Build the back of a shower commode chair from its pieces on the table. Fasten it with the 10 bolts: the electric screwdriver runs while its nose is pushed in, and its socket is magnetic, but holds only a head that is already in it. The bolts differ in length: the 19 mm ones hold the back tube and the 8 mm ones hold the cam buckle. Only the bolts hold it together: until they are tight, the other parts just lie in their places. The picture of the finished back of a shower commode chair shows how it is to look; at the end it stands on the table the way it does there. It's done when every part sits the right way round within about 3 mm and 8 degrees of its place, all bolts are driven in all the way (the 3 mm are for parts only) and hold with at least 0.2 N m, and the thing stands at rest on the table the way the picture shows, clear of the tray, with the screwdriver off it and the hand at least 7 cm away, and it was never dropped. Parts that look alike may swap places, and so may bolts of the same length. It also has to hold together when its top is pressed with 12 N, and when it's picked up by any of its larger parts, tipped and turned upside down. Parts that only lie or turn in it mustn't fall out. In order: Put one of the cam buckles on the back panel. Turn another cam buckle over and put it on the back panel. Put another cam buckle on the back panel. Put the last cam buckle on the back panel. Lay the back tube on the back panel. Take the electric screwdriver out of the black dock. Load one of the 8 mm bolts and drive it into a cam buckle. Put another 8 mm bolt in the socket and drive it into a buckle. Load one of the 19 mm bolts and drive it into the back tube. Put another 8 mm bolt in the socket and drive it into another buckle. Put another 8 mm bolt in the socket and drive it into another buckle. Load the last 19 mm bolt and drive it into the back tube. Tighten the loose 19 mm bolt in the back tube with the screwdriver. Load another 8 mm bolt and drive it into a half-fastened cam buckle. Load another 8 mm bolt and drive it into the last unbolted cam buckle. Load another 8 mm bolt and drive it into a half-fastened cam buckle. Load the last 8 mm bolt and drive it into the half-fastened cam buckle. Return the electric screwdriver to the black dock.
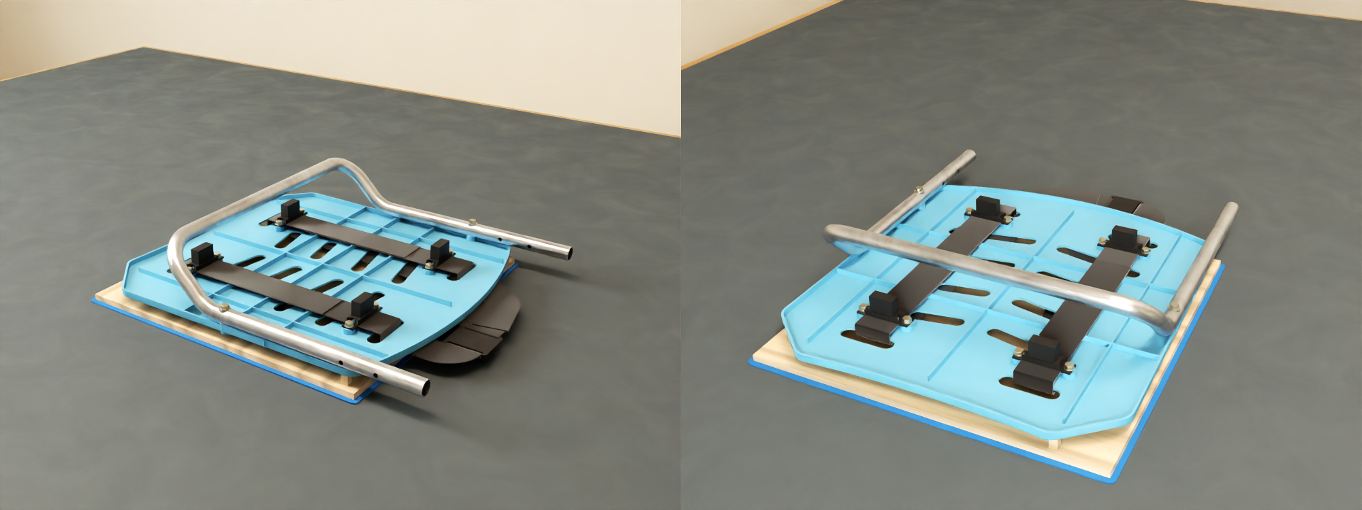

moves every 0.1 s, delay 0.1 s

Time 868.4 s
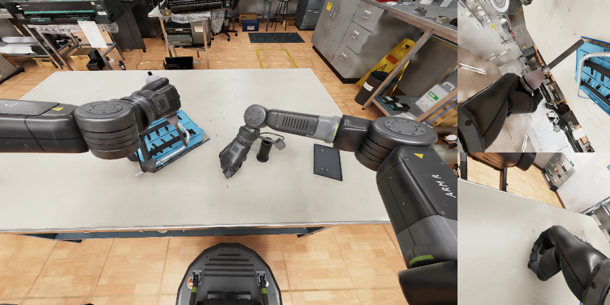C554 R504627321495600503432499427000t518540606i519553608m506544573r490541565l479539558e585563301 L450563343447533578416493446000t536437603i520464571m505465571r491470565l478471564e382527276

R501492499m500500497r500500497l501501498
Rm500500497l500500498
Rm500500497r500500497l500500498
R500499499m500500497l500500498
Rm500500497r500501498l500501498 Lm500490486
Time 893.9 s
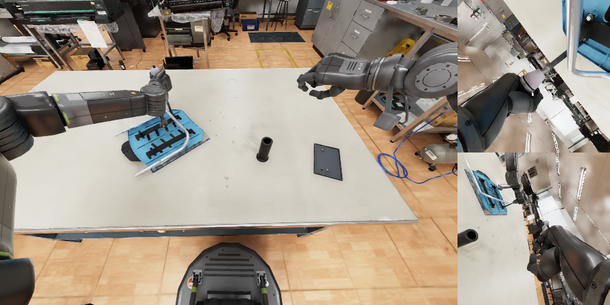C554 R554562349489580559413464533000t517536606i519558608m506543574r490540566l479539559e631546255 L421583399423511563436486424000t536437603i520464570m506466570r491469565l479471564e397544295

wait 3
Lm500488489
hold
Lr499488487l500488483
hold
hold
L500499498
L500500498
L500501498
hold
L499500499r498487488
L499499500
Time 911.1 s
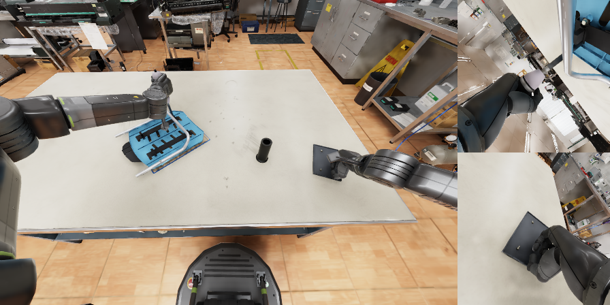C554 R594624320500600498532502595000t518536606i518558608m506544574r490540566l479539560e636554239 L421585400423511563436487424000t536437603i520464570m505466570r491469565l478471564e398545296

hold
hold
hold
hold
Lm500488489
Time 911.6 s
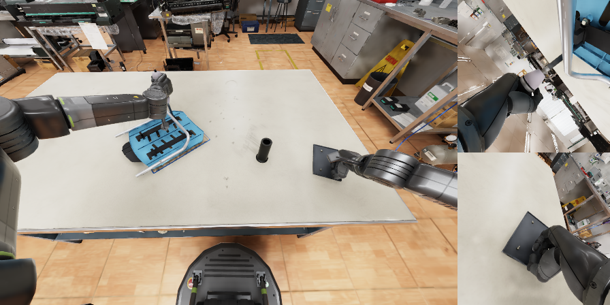C554 R594624320500600498532502595000t518536606i518558608m506544574r490540566l479539560e636554239 L421585400423511563436487424000t536437603i520464570m505466570r491469565l478471564e398545296

hold
hold
hold
hold
Li501490485
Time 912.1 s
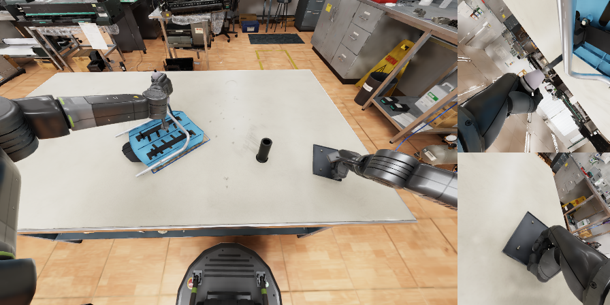C554 R594624320500600498532502595000t518536606i518558608m506544574r490540566l479539560e636554239 L421585400423511563436487424000t536437603i520464570m505466570r491469565l478471564e398545296

hold
Lr498488488
hold
hold
hold
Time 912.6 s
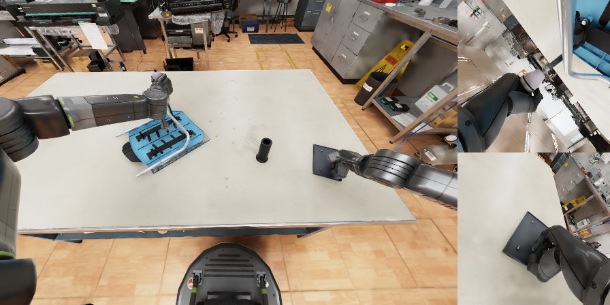C554 R594624320500600498532502595000t518536606i518558608m506544574r490540566l479539560e636554239 L421585400423511563436487424000t536437603i520464570m505466570r491469565l478471564e398545296

hold
hold
hold
hold
hold
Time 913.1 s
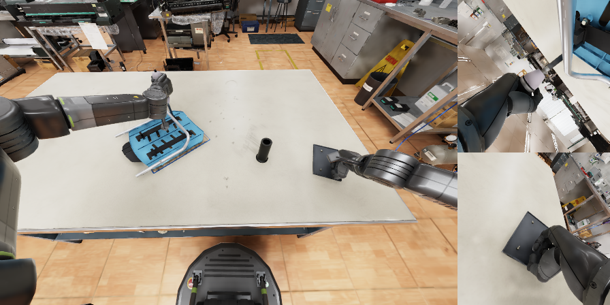C554 R594624320500600498532502595000t518536606i518558608m506544574r490540566l479539560e636554239 L421585400423511563436487424000t536437603i520464570m505466570r491469565l478471564e398545296

hold
hold
hold
hold
hold
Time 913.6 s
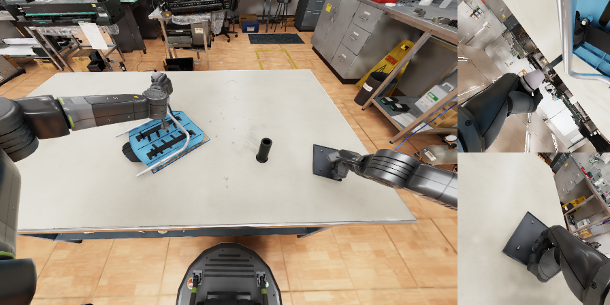C554 R594624320500600498532502595000t518536606i518558608m506544574r490540566l479539560e636554239 L421585400423511563436487424000t536437603i520464570m505466570r491469565l478471564e398545296

hold
hold
hold
Lm500488488r499487488
hold
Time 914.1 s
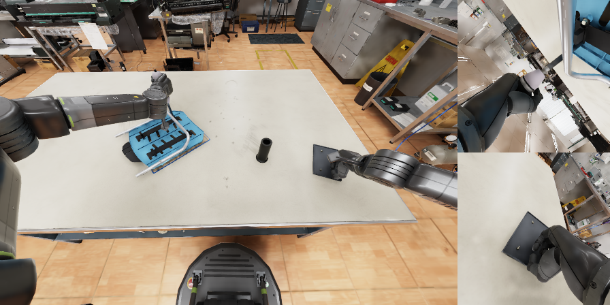C554 R594624320500600498532502595000t518536606i518558608m506544574r490540566l479539560e636554239 L421585400423511563436487424000t536437603i520464570m505466570r491469565l478471564e398545296

R500497499 L499499499l500488483
R500495499 L499496499
R501492499 L499491499
R501491499 L499485499
R502491499500500499500 L499476499
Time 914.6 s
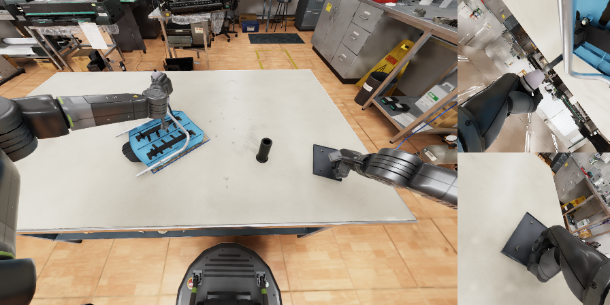C554 R594622319500600497532502595000t518536606i518558608m506544574r490540566l479539560e636553237 L421584399423511563437486424000t536437603i520464570m506466570r491469565l479471564e398544295

R504493498501500498500 L499468498
R508496499 L500469498
R511499499501500498500 L500467500
R513501499500500497500 L499470500e499484497
R513502498500500496500 L499475499
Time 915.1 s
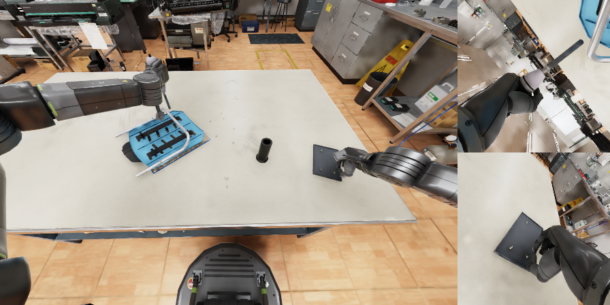C554 R597621320503600498532501595000t518536606i518558608m506544574r490540566l479539560e636553236 L421571400423511563436487424000t536437603i520464570m506466570r491469565l479471564e396539294

R511502499 L499482499
L500489499l499489484
hold
hold
hold
hold
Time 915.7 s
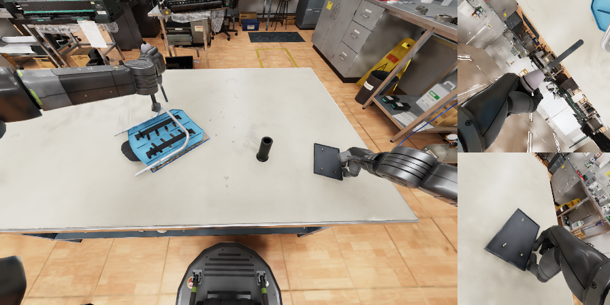C554 R601621319506600498532500595000t518536606i518558608m506544574r490540566l479539560e636553233 L421565399423511563436486424000t536437603i520464570m506466570r491469565l479471564e396534292

Lm500488489
hold
hold
Li502490484
R500499499
hold
hold
hold
hold
hold
hold
hold
hold
Li501490485
Lr498488488
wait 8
Lm499488488
hold
hold
hold
hold
hold
R498499499500502500500
R494501499501512500500e498498517
R488503499501522499500
R484504500500528499500 Lm500488489
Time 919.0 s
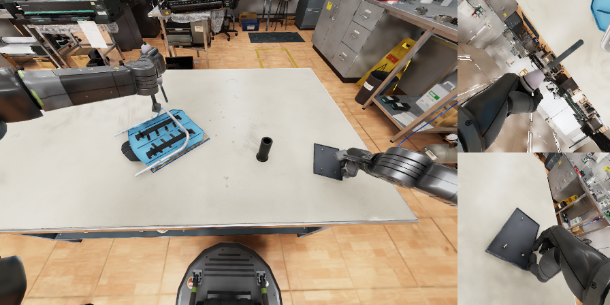C554 R600622319505600498540500592000t518536606i518558608m506544574r490540566l479539560e636553235 L421565399423511563437486424000t536437603i520464570m505466570r491469565l478471564e396535293

R485506500500527500500
R490506500500518500500
R496505499500508500500
R499504499
R500504499
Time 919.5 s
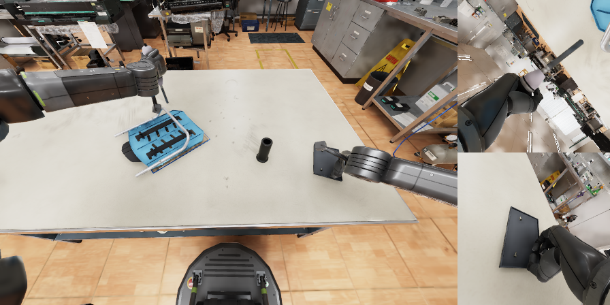C554 R595625319505600497566499575000t518536606i518558608m506544574r490540566l479539560e633555249 L421566399423511563436486424000t536437603i520464570m505466570r491469565l478471564e396535293

R500503499 Lr499487488
R499502499
R499501499
hold
hold
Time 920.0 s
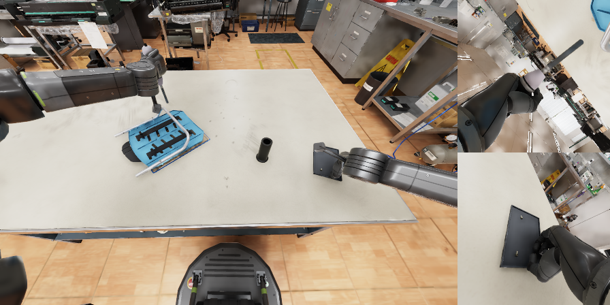C554 R595626320505600497566499576000t518536606i519558607m506544574r490540566l479539560e633555250 L421566399423511563436486424000t536437603i520464570m505466570r491469565l478471564e396535293

hold
Rt500500501
Ll500488484
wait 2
Rt500501501i500498501
Rt500504500i500496500
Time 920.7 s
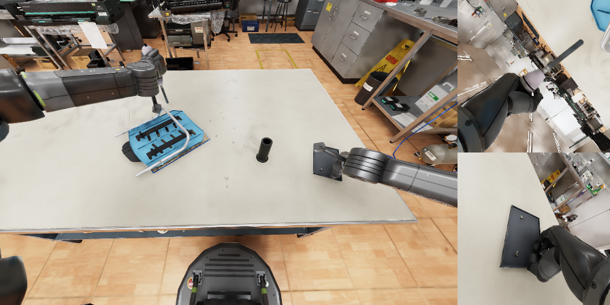C554 R595626320505600497565499576000t518536606i519558608m506544574r490540566l479539560e633555250 L421566399423511563436486424000t536437603i520464570m505466570r491469565l479471564e397535293

Ri500495500
Rt500504500i500495500
Rt500503500 Ll499489484
R500499498t500503500i500497500
R500497498t500500499i500498499m500500499
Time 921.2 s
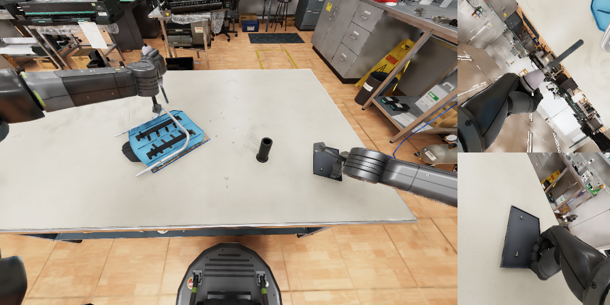C554 R595626320505600497565499576000t517540607i519554608m506543574r490540566l479539560e633555250 L421566399423511563436486424000t536437603i520464570m505466570r491469565l479471564e397535293

R500494499t501502498i501497498m500500497r500500497l500500497
R500492499t501502497
R500493499t501504498i501496498m500500497r500500497
Rt500504498m500500497r500500497l501501498
Rm500500497l501501498
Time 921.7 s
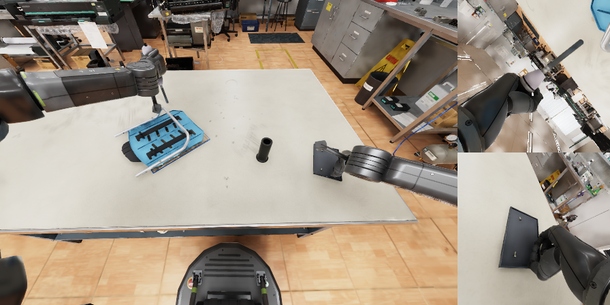C554 R595624320505600497565499576000t518540606i519553608m506543571r490540563l479539557e633555249 L421566399423511563436486424000t536437603i520464570m505466570r491469565l479471564e396535293

Rm500500497r500500497l500501498
Rm500500497r500500497l500500498
Rm501500497r500501498l500500498
Rm500501498r500501498l500501498
Rm500501498
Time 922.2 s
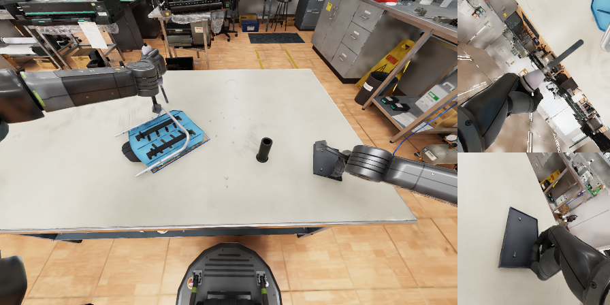C554 R595624320505600497565499576000t518540606i519553608m506544565r490541558l479541553e633555249 L421566399423511563436486424000t536437603i520464570m505466570r491469565l479471564e396535293

Rr499501499
hold
Rt500503499
hold
hold
Lm500489488
Lr498488488
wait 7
Lm500488489
hold
hold
Ri500496497
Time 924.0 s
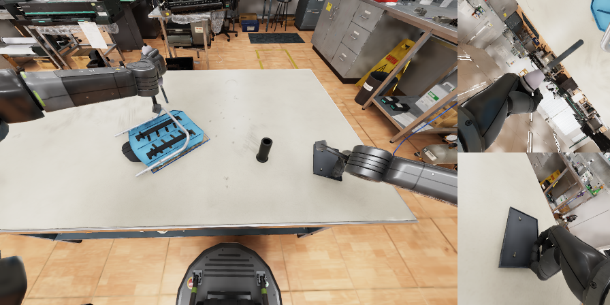C554 R595624320505600496565499576000t518540606i519553608m506544564r490542557l478541552e633555249 L421566399423511563436486424000t536437603i520464570m506466570r491469565l478471564e396535293

R499497499 L502497497500501499500
R499493499500498499500 L506496493499503498500
R496485503499493498500 L511494489499504497500
R490473510498486496500 L513493486499505496500i501490484
R483463518498479495500 L516492485499506496500
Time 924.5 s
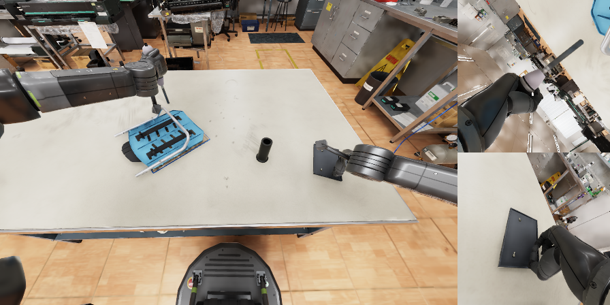C554 R595622320506600496563499578000t518540606i519553608m506544564r490542557l478541552e633554249 L423565398425512565434487426000t536437603i520464570m506466570r491469565l478471564e395534292

R477457524498475493500 L519491483498507495500
R474454528498473493500e493485521 L523490481498509494500
R474454528498473493500 L525490480498509494500e493492492
R473454528498472493500 L525491480498510494500
R473455527498472492500 L525492480497510494500
